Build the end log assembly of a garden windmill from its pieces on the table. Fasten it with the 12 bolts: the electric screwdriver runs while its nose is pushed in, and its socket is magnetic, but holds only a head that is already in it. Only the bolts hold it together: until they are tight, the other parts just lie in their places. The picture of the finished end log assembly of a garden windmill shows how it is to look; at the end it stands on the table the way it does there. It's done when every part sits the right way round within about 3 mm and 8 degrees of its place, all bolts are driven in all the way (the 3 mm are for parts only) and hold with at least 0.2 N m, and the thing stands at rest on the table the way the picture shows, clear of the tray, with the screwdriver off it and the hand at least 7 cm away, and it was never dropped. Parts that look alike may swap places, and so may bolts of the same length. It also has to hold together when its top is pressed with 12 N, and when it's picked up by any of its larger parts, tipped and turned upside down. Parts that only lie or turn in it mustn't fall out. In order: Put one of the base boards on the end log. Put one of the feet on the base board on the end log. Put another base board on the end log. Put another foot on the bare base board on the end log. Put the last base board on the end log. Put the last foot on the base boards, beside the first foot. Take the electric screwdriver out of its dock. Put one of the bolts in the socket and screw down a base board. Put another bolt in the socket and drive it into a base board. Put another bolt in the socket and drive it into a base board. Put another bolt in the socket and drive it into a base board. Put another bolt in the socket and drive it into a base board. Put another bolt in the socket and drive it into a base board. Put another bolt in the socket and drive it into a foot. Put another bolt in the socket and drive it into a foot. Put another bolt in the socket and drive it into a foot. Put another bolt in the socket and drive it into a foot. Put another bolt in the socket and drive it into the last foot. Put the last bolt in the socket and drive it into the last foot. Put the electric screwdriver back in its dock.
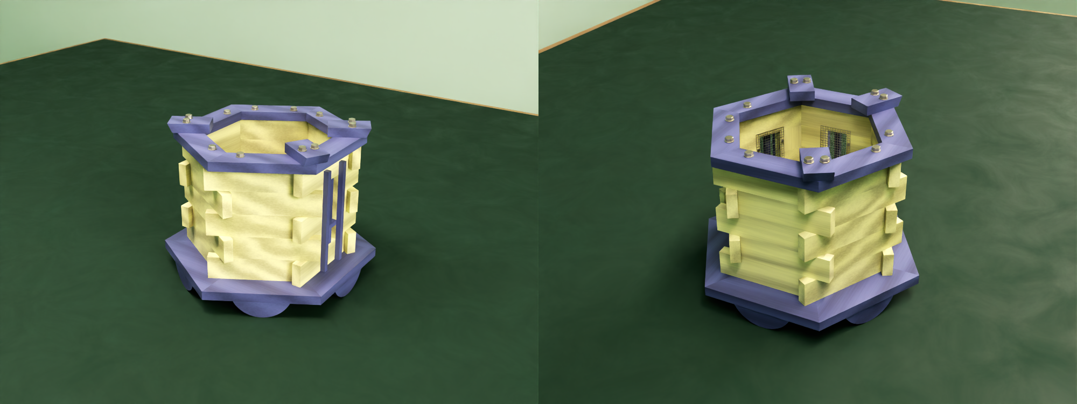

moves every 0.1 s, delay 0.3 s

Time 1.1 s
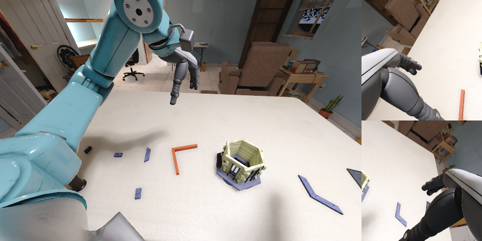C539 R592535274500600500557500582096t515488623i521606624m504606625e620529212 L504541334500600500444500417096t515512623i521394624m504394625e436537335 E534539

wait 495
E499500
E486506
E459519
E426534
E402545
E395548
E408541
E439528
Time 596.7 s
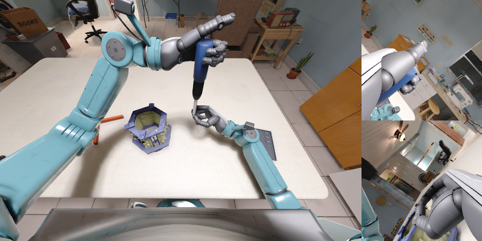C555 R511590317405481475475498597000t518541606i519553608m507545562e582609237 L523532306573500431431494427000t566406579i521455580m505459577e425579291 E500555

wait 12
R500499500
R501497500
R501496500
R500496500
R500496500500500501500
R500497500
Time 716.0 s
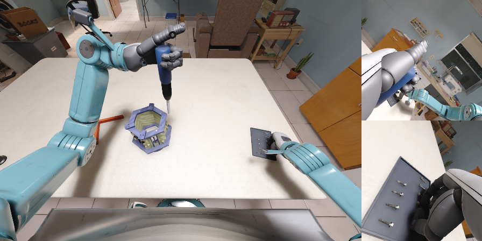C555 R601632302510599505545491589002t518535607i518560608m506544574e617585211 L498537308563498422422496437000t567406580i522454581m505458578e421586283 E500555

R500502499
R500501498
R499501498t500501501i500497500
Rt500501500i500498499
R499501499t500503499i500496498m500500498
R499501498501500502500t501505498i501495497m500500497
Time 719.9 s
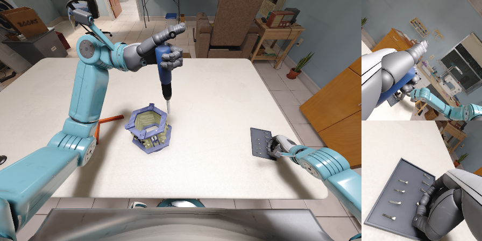C555 R600633300487599507546499589000t518539605i519556606m507544569e612586203 L498537308563498422422496437000t567406580i522454581m505458578e421586283 E500555

Ri500498500m500500498
Ri500499500m500500497
R500502500
Rt500502500i500499500
R500501500t500503499i500498499m500501498
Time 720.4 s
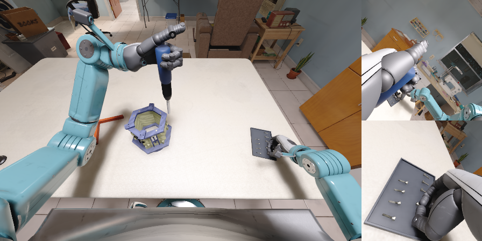C555 R599633300486599507546500589000t518540605i519555607m507544569e604593202 L498537308563498422422496437000t567406580i522454581m505458578e421586283 E500555

Rm500500497
hold
Rm500500497
hold
hold
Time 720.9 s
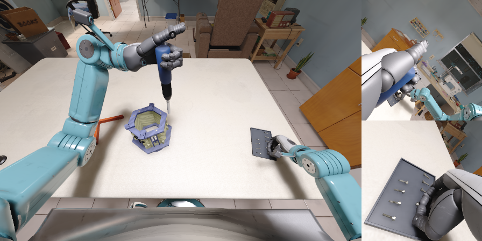C555 R600633300486599507546500589000t518541605i519555606m507544566e605593202 L498537308563498422422496437000t567406580i522454581m505458578e421586283 E500555

Rm500501499
hold
hold
hold
hold
R500500500
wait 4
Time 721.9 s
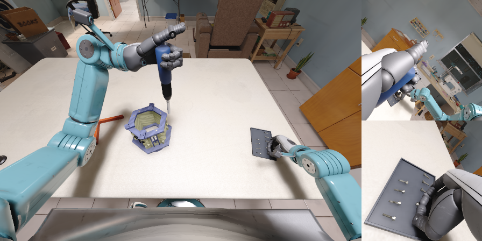C555 R600633300486599507546500589000t518541605i519555606m507545563e605593202 L498537308563498422422496437000t567406580i522454581m505458578e421586283 E500555

hold
hold
hold
hold
Re486510500
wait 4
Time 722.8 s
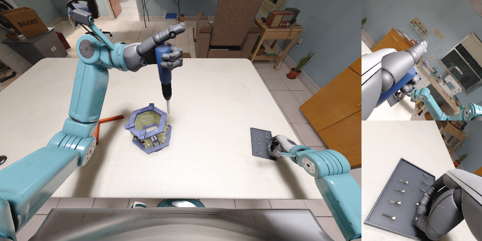C555 R599633300486599507546500589000t518541605i519555606m507545563e601596202 L498537308563498422422496437000t567406580i522454581m505458578e421586283 E500555

L501498499
R500498500 L505495498
R500495500 L511490497
R499490500500499501500 L518484496
R497486501500499503500 L525479496
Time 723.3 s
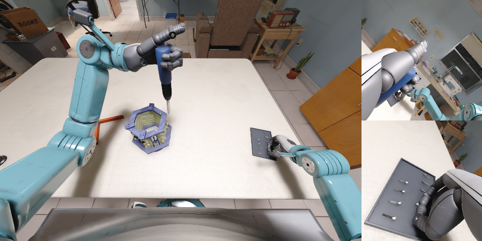C555 R599633300486599507546500589000t518541605i519555606m507545563e601596202 L498537308563498422422496437000t567406580i522454581m505458578e421586283 E500555

R492481502501498506500 L530474495
R485476502502497510500 L532472494e511479518
R477473503502495515500 L530473494e504475517
R471472504502493519500 L525478495e499475515
R466471506502492522500 L518484497e498481510
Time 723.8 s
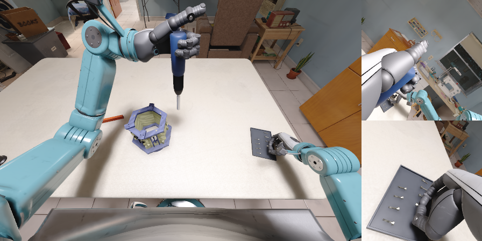C555 R597626300480598508544502590000t518541605i519555606m507545563e604594204 L510527306563498422422496438000t567406580i522454581m505458578e428579291 E500555

R464470508503492523500 L510489499e498488506
R463469509503492524500 L504494499
R462470508503491524500
R462472507503491524500
R462474507503492524500
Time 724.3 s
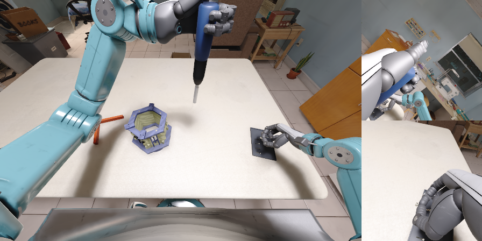C555 R581612303449586507531510594000t518541605i519555606m507545563e606595209 L520518304563498422422496437000t567406580i522454581m505458578e429570296 E500555

R460477508503492524500
R458481508503492524500e477517517
R455488509503492524500
R452495509503492524500
R450501509503492524500
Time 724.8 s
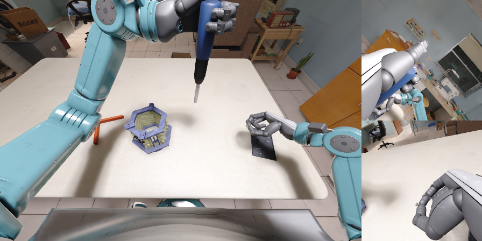C555 R559596307417556501510514598000t518541605i519554606m507545563e602599218 L520518304563498422422496437000t567406580i522454581m505458578e429570296 E500555

R450504509503492524500
R449504510503492523500
R451503509503493522500e470509513
R457502508503493520500e483504513
R466502506502495517500i500498499e489502513 L500499500
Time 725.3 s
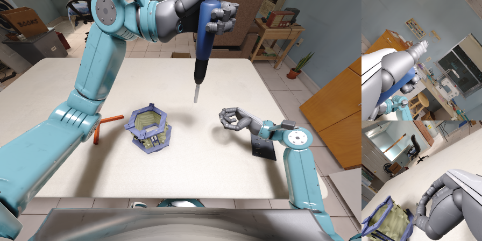C555 R532592311402515488490509599000t518541605i519554606m507545563e584609225 L520518304563498422422496437000t567406580i522454581m505458578e429570296 E500555

R476501505501497512500e491501510
R484501503501498507500
hold
R498500500
hold
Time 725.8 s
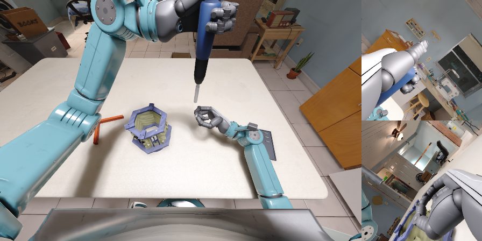C555 R511592315404482477477498597000t518541605i519554606m507545563e573612232 L520518304563498422422496437000t567406580i522454581m505458578e429570296 E500555

hold
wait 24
L500500500
Rt501502500 L499503499501502500500
L498508499501505500500
L497515498501508500500e500504498
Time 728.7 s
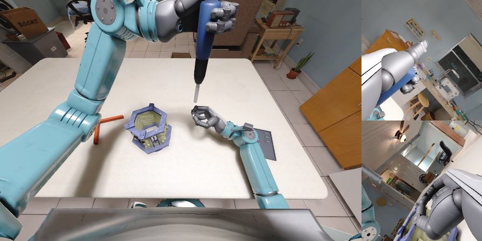C555 R510592315405481476476497597000t518541605i519554606m507545563e572612233 L520518304563498422422496437000t567406580i522454581m505458578e429570296 E500555

Ri500497499 L495521496501512500500e497504498
L494524497501512500500
Rt500502499 L495523498501510500500
Rt500503499 L498517499501507500500
L499510499
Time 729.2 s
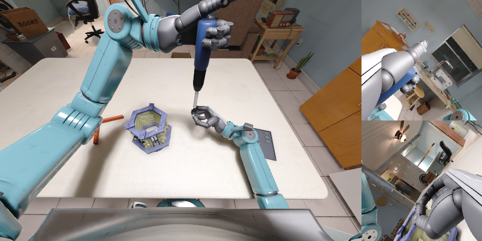C555 R510592315405481476476497597000t518541605i519554607m507545563e572612233 L518525302552498414414497448000t567406580i522454581m505458578e429572295 E500555

L500505499
hold
Ri501496498
L500499500
hold
